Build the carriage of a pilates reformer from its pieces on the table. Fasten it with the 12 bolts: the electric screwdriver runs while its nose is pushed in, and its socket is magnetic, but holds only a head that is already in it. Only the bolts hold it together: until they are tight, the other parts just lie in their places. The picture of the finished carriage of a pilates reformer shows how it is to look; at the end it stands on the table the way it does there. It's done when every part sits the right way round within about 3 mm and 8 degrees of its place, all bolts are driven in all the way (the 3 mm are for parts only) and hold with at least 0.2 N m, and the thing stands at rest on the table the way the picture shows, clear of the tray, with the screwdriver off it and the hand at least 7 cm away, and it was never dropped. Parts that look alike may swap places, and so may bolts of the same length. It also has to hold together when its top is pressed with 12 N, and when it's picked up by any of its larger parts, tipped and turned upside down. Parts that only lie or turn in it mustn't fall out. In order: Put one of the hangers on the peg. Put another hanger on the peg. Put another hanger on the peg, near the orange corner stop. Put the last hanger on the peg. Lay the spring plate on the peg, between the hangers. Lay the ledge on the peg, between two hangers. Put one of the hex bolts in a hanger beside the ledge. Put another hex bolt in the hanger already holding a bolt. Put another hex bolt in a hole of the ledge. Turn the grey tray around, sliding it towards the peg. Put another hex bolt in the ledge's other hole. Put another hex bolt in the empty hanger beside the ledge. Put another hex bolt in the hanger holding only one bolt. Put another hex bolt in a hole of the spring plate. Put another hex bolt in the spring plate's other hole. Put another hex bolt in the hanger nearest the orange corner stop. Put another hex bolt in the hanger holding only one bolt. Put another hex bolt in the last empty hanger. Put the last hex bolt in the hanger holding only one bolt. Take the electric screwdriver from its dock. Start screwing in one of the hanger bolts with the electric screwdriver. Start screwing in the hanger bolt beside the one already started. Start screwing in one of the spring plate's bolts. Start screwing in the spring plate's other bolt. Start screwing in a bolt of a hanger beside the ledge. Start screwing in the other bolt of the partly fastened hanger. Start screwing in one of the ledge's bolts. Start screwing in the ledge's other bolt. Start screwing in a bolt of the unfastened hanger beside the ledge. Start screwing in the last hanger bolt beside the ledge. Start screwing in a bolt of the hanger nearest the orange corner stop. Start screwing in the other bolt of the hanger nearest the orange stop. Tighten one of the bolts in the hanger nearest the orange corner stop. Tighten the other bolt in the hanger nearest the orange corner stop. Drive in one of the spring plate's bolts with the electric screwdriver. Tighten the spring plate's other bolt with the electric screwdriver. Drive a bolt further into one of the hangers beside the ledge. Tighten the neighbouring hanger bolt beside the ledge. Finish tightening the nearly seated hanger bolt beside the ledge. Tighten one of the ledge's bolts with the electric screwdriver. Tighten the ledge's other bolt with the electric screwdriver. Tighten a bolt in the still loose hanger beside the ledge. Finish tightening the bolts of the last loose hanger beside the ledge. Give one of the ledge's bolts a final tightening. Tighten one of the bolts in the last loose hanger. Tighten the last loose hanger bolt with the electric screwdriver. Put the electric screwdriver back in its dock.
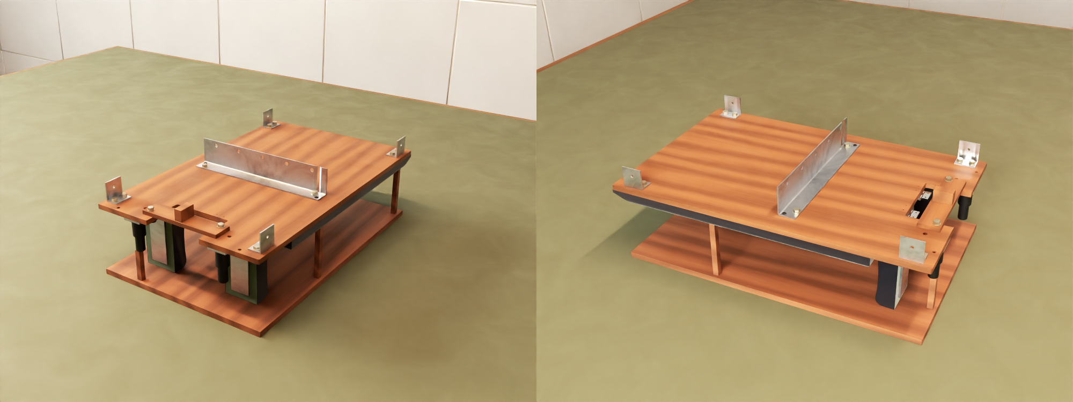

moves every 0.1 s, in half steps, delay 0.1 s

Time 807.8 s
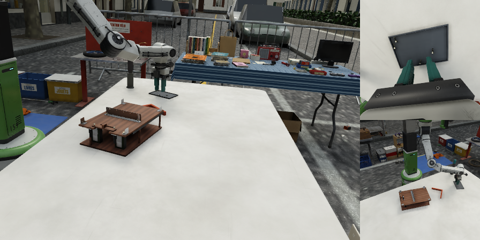C521 R479616669503600504585500447034e426545602

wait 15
R500502500500500500483
R500506502
R500512502
R500516502
R498516502
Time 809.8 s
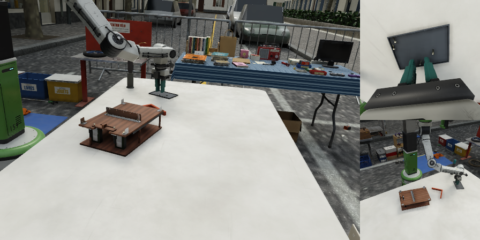C521 R479617669503600504585500447024e426546603

R498514500
R498508500
hold
hold
hold
R500500500
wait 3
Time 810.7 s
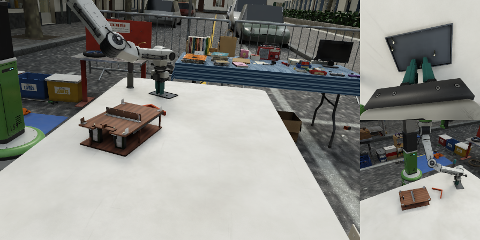C521 R479620669503600504585500447017e425546603

R500502500
R500504500
R500506500
R498506498
R498504498
R500504500
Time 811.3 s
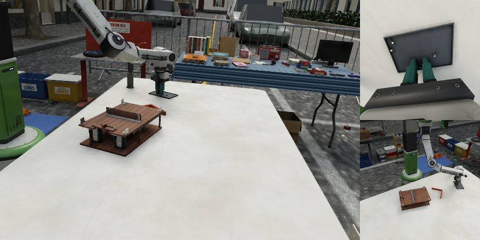C521 R479622669503600504585500447017e425546604

R500504500
R500504500
R500504500
R500500500
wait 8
R500498500
R500496500500498500489
hold
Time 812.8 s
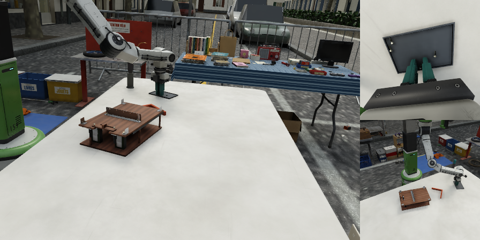C521 R479622669503600504585500447017e425546604

hold
hold
hold
hold
hold
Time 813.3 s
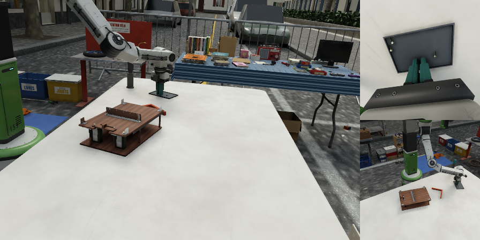C521 R479622669503600504585500447008e425546604

hold
R500500500500500500497
hold
R500500500500500500505
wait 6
R502498502
R507498507
R512498512
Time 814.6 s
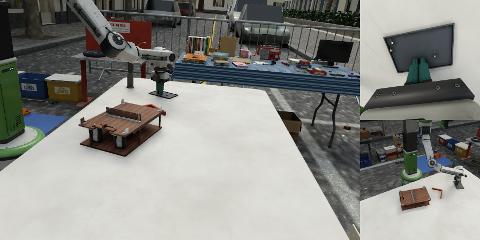C521 R479622669503600504585500447006e425546604

R513498517
R515498517
R514500515
R508500510
R503500505
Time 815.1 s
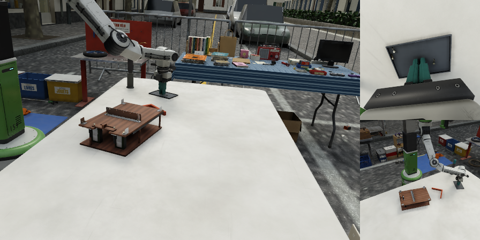C521 R483622673503600504585500447006e429544608

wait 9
R500500500500500500514
R500500500500500500509
hold
hold
hold
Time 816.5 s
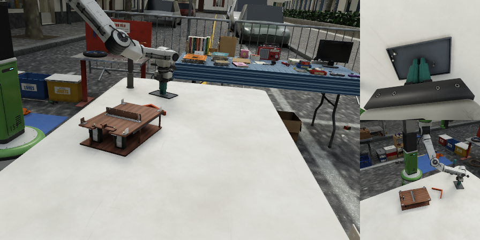C521 R483622674503600504585500447007e430544609

hold
R500496500
R500494502
R498488502
R498484502500500500505
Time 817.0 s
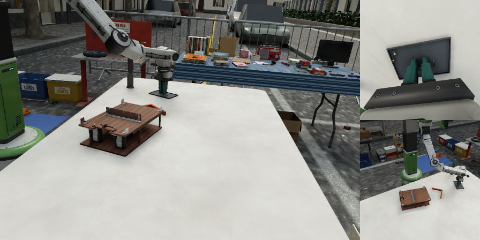C521 R483621674503600504585500447015e430544609

R500484500
R500488500
R500492500
R500496500500500500504
R500498500500500500497
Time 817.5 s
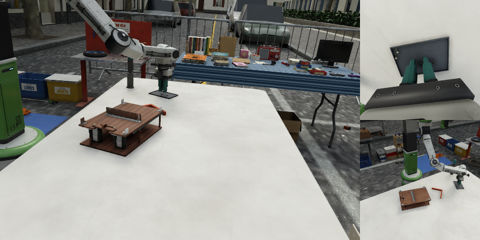C521 R483618674503600504585500447020e430543608

hold
hold
hold
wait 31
R500492498
R500482498503500496521
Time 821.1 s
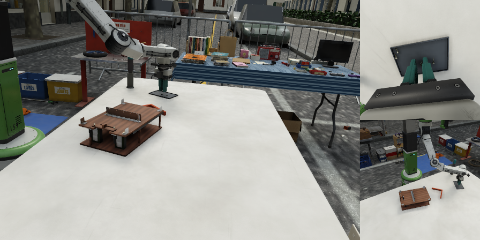C521 R483618674503600504585500447017e430543608

R500476498508502489500
R500474500513502482500
R502482498521500471500
R503492496531500463500
R503494496539500460500
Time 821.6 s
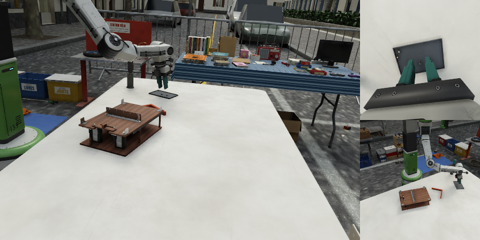C521 R484613673520596517584492446034e423547599

R502490498545498461500
R500490502551494464500
R496492501554492471500
R494498497550492480500e437512475
R495502495543494487500e450514495
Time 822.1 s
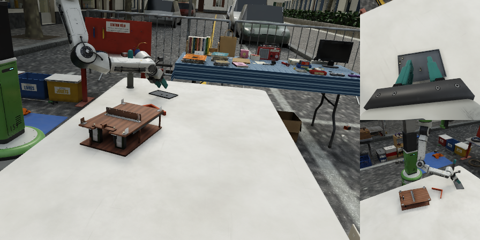C521 R483610673546569556583490445038e396558587

R497504495536494492500e457518515
R499504494529496495500
R499504496523496496500
R498502498513498498500
hold
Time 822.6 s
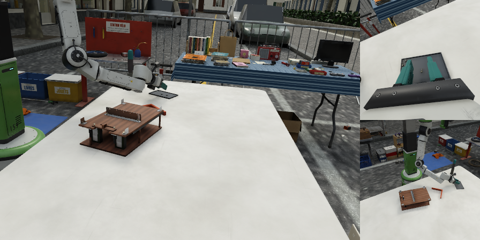C521 R483611672547547575585500447038e385562591

hold
hold
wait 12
R500500500500502500473
R502504500500512500500
R502508498500526500500
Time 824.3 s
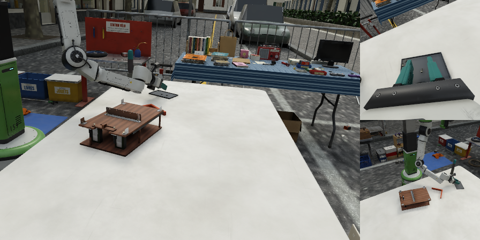C521 R483611672547547574584500446038e384563591

R503508496500532500500
R503508496500532500500
R500508498500522500500
R498508502
R498510502
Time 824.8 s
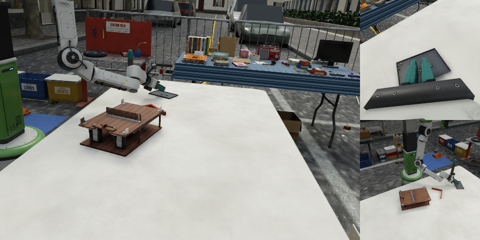C521 R483614671564547560569500427011e379564593

R500510502
R500508500
R500508500
R498508502
R496508501e497504506
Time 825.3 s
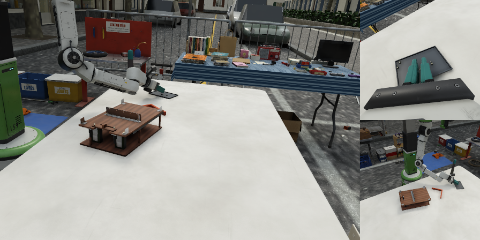C521 R483616671564547561569500427011e379564593

R496508501
R498508502
R500506502
R500506500
R500506500
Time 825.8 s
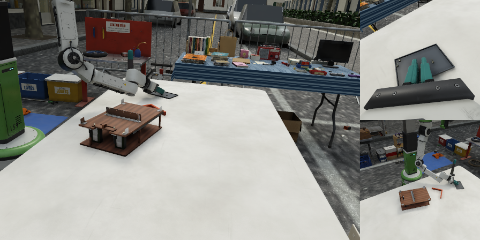C521 R482618672564547561569500427011e379565594

hold
R500504500
R500504500
R500504500
R500506500
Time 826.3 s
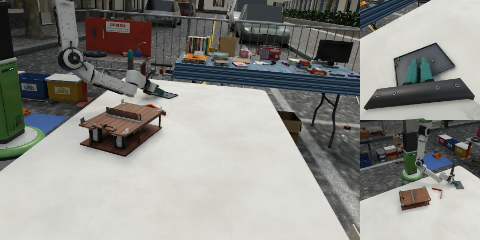C521 R482619672564547561569500427011e379565595

R500500500
hold
R500500500500500500500
hold
hold
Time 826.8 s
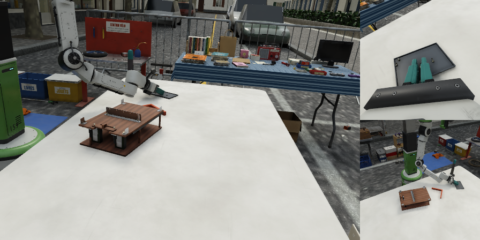C521 R482619672564547561569500427011e379565595

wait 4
R500498498
R500496498500500500489
hold
hold
hold
